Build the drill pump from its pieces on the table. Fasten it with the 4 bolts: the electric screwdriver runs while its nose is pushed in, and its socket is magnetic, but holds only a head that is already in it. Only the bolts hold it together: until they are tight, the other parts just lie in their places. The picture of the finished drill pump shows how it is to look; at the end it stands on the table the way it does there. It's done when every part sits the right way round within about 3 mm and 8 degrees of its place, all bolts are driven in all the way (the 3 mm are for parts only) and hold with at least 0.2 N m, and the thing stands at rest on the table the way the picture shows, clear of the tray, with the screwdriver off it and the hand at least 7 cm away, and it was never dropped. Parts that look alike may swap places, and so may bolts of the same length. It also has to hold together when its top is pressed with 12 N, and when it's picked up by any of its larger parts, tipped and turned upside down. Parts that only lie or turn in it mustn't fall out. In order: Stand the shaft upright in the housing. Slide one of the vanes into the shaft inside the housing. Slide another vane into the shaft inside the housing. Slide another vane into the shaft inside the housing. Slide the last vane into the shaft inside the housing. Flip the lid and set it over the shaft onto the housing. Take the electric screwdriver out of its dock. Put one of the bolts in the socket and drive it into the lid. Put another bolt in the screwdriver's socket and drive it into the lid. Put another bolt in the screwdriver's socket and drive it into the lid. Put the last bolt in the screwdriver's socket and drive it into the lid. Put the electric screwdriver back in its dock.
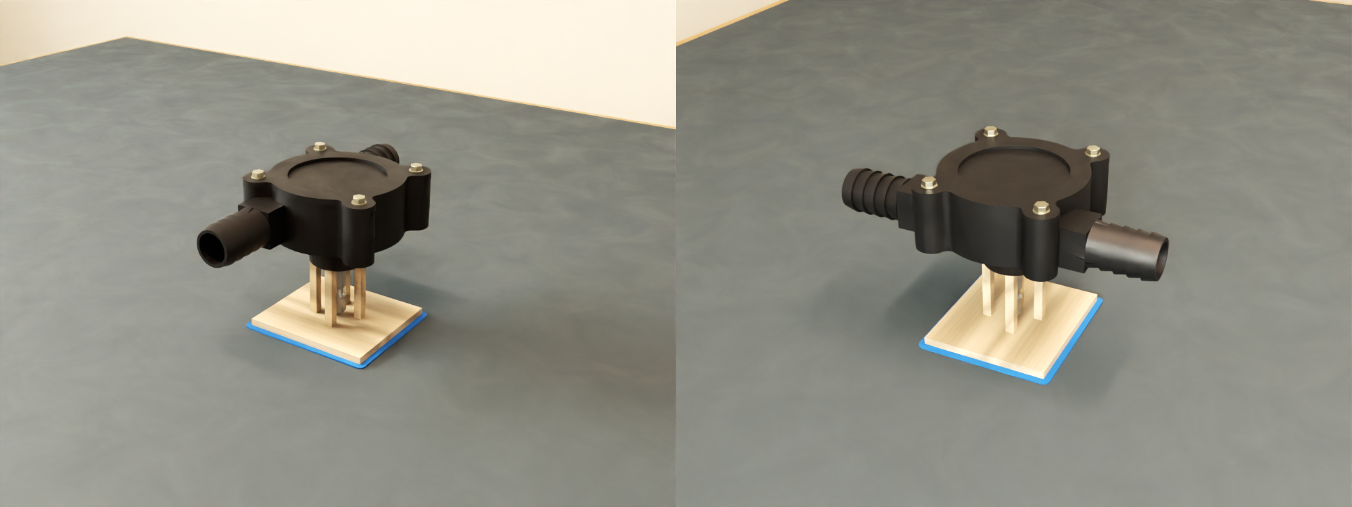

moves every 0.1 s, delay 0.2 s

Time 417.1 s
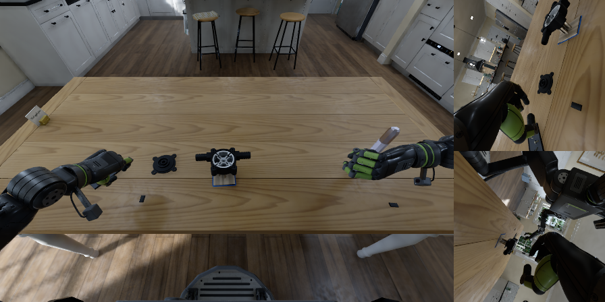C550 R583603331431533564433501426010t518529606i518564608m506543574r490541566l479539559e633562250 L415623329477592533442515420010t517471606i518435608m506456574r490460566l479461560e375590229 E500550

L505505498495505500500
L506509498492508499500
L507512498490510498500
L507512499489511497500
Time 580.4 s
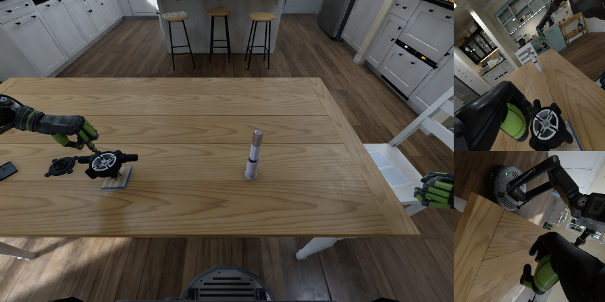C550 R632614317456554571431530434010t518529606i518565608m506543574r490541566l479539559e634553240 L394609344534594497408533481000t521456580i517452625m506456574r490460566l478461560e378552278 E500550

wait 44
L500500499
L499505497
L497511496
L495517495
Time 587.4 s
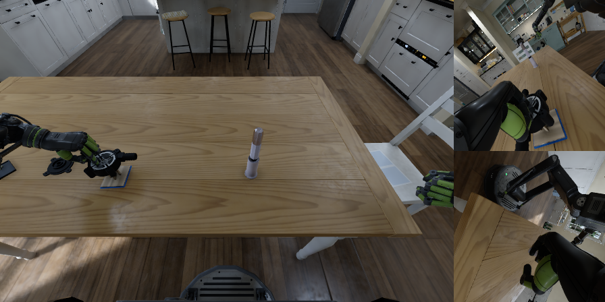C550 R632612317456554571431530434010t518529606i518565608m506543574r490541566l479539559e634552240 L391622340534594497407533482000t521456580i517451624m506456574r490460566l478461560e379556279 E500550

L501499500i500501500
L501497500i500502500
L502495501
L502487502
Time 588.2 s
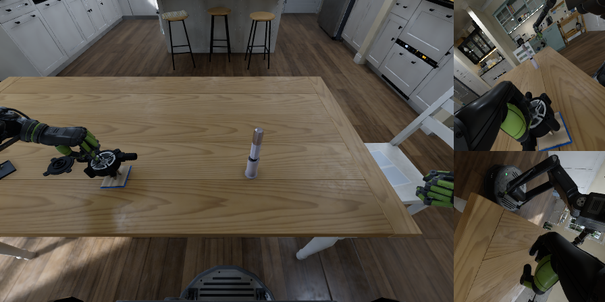C550 R632612317456554571431530434010t518529606i518565608m506543574r490541566l479539559e634552240 L393615342534594498407533482000t521456580i517452624m506456574r490460566l478461560e378553279 E500550

L502486503
L500492501500500500500
hold
hold
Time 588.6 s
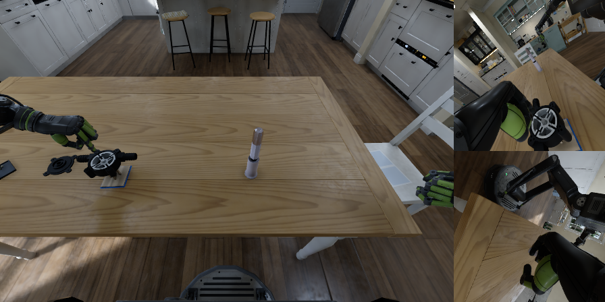C550 R632612317456554571431530434010t518529606i518565608m506543574r490541566l479539559e634552240 L394608344534594498407533482000t521456580i517452624m506456574r490460566l478461560e378550279 E500550

L500499499
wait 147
L499496499
L500488499499499501500
L501480498498497503500
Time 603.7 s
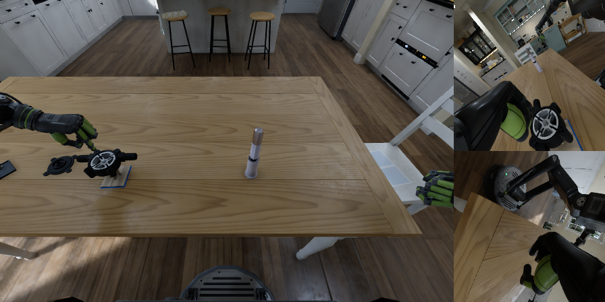C550 R632612317456554571431530434010t518529606i518565608m506543574r490541566l479539559e634552240 L394608344534594497407533482000t521456580i517452624m506456574r490460566l478461560e378550278 E500550

L503475497497493506500e490488481
L505472496498490508500
L507469495500488508500
L508469495501486507500
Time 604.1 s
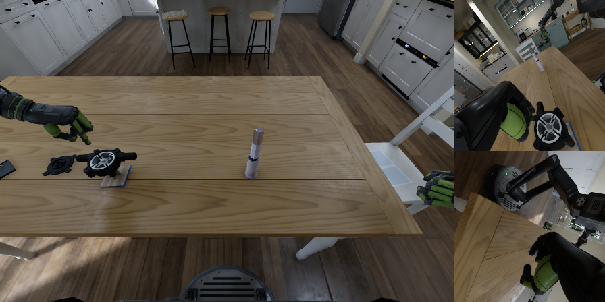C550 R632611317456554571431530434010t518529606i518565608m506543574r490541566l479539559e634552239 L395597343526596497407524472000t521456580i517452624m506456574r490460566l478461560e374544271 E500550

L506472495501485507500
L505474496500485508500
L504477497499486508500
L504480498499487508500
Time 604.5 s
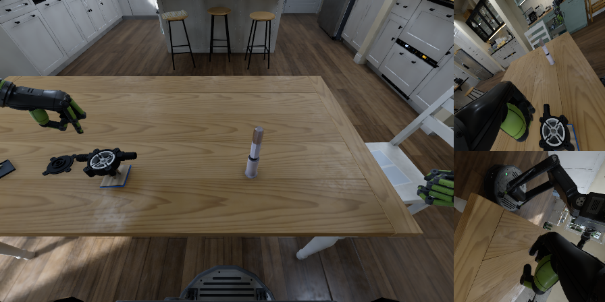C550 R632611317456554572431530434010t518529606i518565608m506543574r490541566l479539559e634552240 L398585342515599503413514453000t521456580i517452624m506456574r490460566l478461560e370541259 E500550

L502484498498489508500
L502486498498491507500
L502489498498493505500
L501491498499496503500
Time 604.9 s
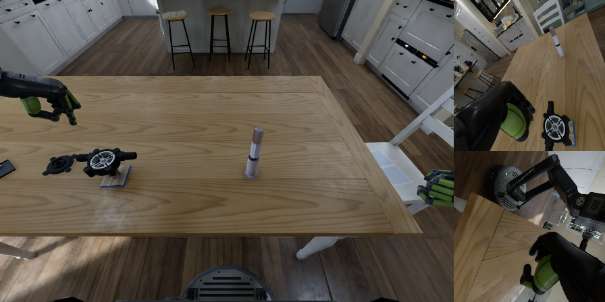C550 R632611317456554572431530434010t518529606i518565608m506543574r490541566l479539559e634552240 L399578342503600502421503438000t521456580i517452624m506456574r490460566l478461560e369539255 E500550

L500495499499498502500
hold
hold
hold
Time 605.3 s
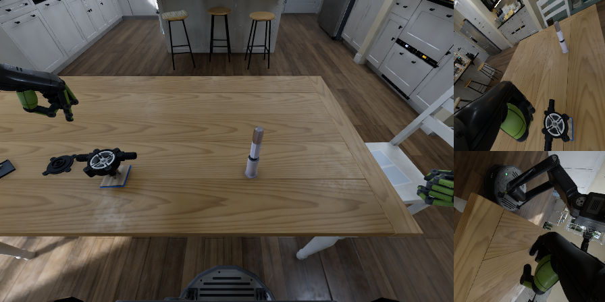C550 R632611317456554571431530434010t518529606i518565608m506543574r490541566l479539559e634552240 L399575341499600500424500435000t521456580i517452624m506456574r490460566l478461560e369538255 E500550

hold
B500501500
B500507500
B500517500
B500528500
L494502499 B500538500
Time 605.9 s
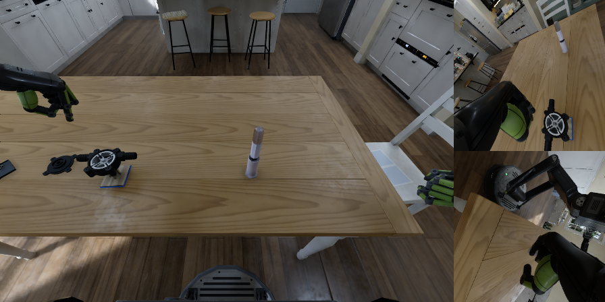C550 R632612317455554571431530434010t518529606i518565608m506543574r490541566l479539559e631552240 L399575341499600500424499435000t521456580i517452624m506456574r490460566l478461560e367538255 E500550

B500547501
B500554501
B500559501
B500561500
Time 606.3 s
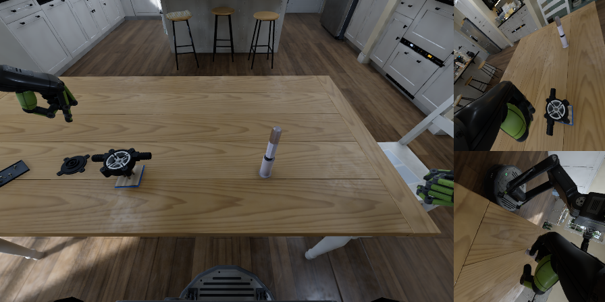C550 R632611317456554571431530434010t518529606i518565608m506543574r490541566l479539559e630551240 L398576341499600500424499435000t521456580i517452624m506456574r490460566l478461560e365538254 E500550

B500562500
B499560501
B499558501
B500552500
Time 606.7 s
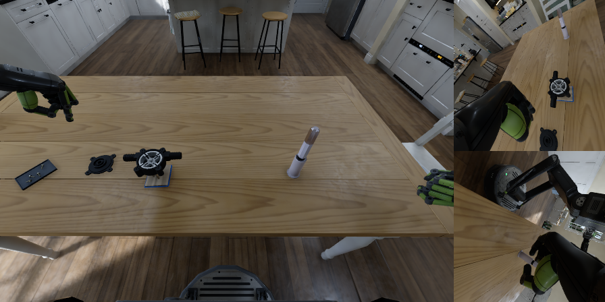C550 R633611317456554572431530434010t518529606i518565608m506543574r490541566l479539559e631552240 L399576341499600500424500435000t521456580i517452624m506456574r490460566l478461560e366538254 E500550

B500545500
B500536501
B500526500
B500515500
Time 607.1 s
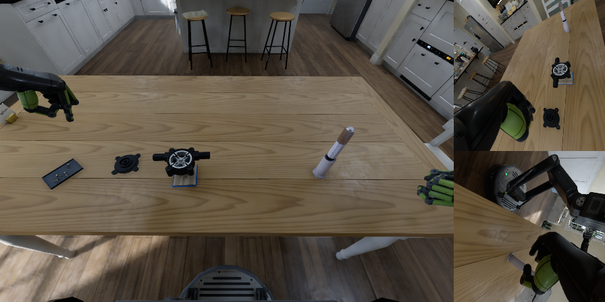C550 R633611317456554572431530434010t518529606i518565608m506543574r490541566l479539559e634552240 L399576341500600500424500435000t521456580i517452624m506456574r490460566l478461560e369538255 E500550

hold
hold
hold
hold
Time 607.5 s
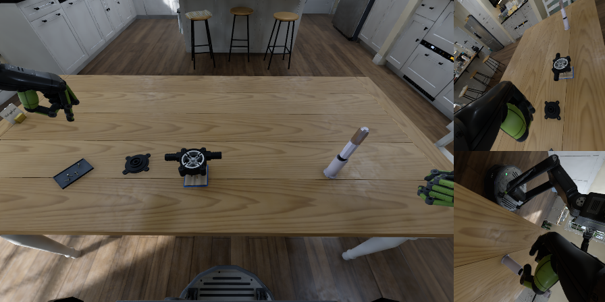C550 R633611317456554572431530434010t518529606i518565608m506543574r490541566l479539559e635552240 L400576341499600500424500435000t521456580i517452624m506456574r490460566l478461560e370538255 E500550

hold
hold
hold
hold
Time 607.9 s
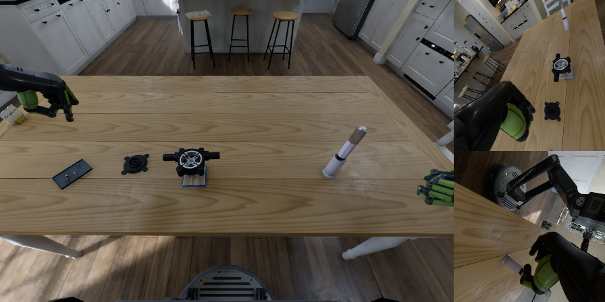C550 R632611317456554571431530434010t518529606i518565608m506543574r490541566l479539559e634552240 L399576341499600500424500435000t521456580i517452624m506456574r490460566l478461560e369538255 E500550

hold
hold
hold
hold
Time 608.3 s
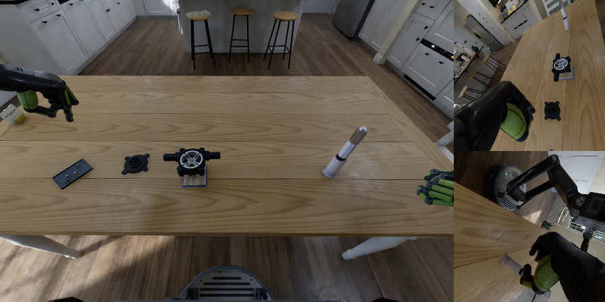C550 R632611317456554572431530434010t518529606i518565608m506543574r490541566l479539559e634552240 L399576341499600500424500435000t521456580i517452624m506456574r490460566l478461560e369538255 E500550

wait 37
Lt500500506i499492502
Lt498507527i497474504
Lt496529542i498456502
Lt495548536i499453498l501500500
Lt496549516i500467495
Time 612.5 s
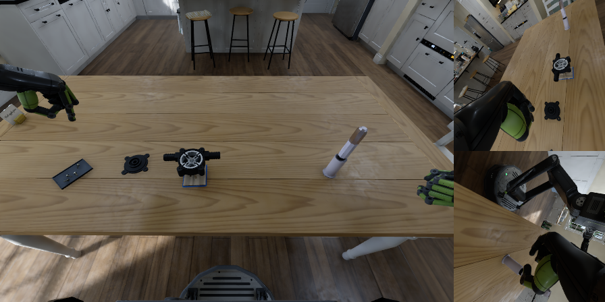C550 R632611317456554572431530434010t518529606i518565608m506543574r490541566l479539559e634552240 L399576341499600500424500435000t520458598i515436628m506456574r490460566l478461560e369538255 E500550

Lt498529501
Lt499513497
hold
hold
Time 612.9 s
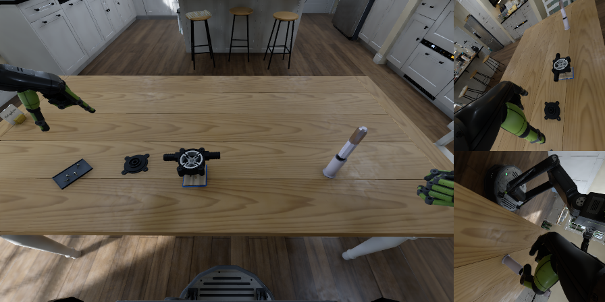C550 R632611317456554572431530434010t518529606i518565608m506543574r490541566l479539559e634552240 L399576341499600500424500435066t515509624i515399625m506456574r490460566l479461560e369538255 E500550

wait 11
Lt500496501i500501500
Lt500484501i500511500
L499499499t500484499
L499498499t500487496
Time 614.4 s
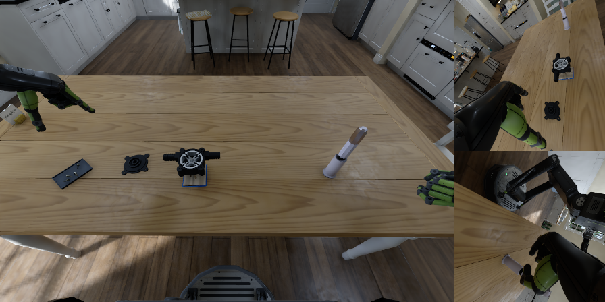C550 R632611317456554572431530434010t518529606i518565608m506543574r490541566l479539559e634552240 L399576341499600500424500435062t515507624i515403626m506456574r490460566l479461560e369538255 E500550

Lt500490490i500509488e499504501
L500498500t501489484i501512482
Lt501491491i501508491
L500492501503502497500t500491498i501507497m500500498r500500498l500499498
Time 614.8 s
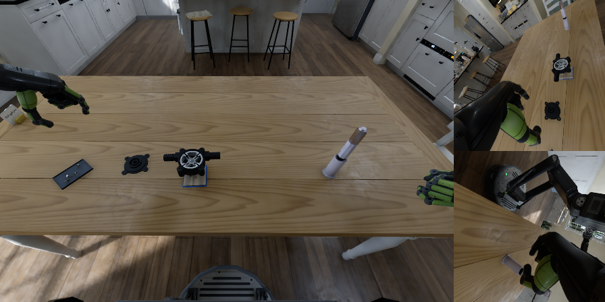C550 R632612317456554572431530434010t518529606i518565608m506543574r490541566l479539559e634552240 L399576341499600500424499435035t516488615i515420615m506456574r490460566l479461560e369539255 E500550

L501482502506504494500t500501499i500499499m500500499r500500499l500500499
L504479506508505492500t500503498m500500501r500500501l501500500
L507481511510505490500m500500501r500500501
L509487514512505488500m500500501l500500501
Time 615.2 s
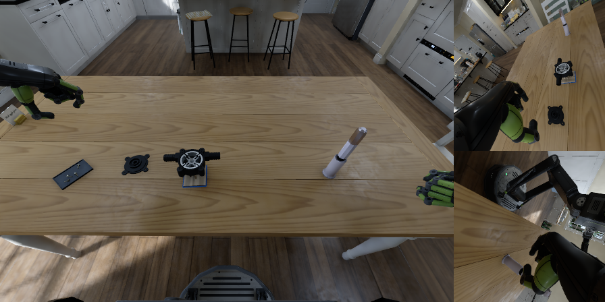C550 R632612317456554572431530434010t518529606i518565608m506543574r490541566l479539559e634552240 L400570343507599508421510439030t516484610i516422610m506456573r490460565l479461559e369539255 E500550

L510492515513503487500
L509497517514501487500
L508501517513499488500
L507504516513496488500
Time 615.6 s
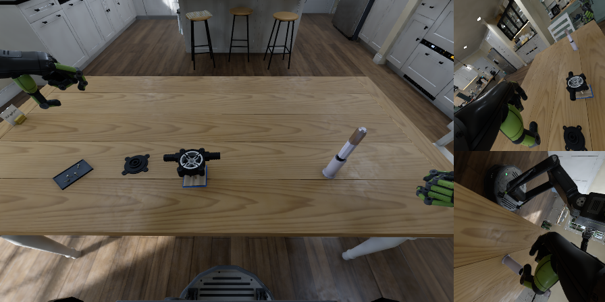C550 R632612317456554571431530434010t518529606i518565608m506543574r490541566l479539559e634552240 L406566351525593525422535448033t516486609i516420610m506456574r490460566l478461560e369542255 E500550

L507508515513494488500
L506512513512491489500
L505514512510489489500
L504516511508487490500
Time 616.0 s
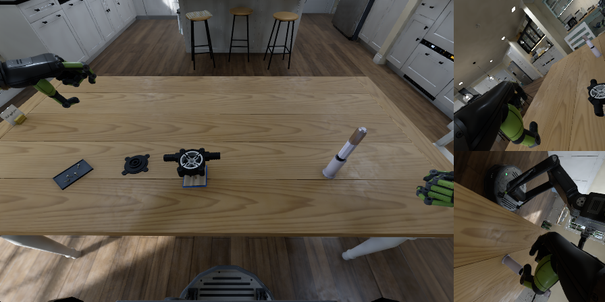C550 R632612317456554571431530434010t518529606i518565608m506543574r490541566l479539559e634552240 L409569358537582544435557450033t516486609i516420610m506456574r490460566l478461560e368547253 E500550

L503518510506485492500
L502521509504484494500
L502522508502483495500
L501524505499483497500
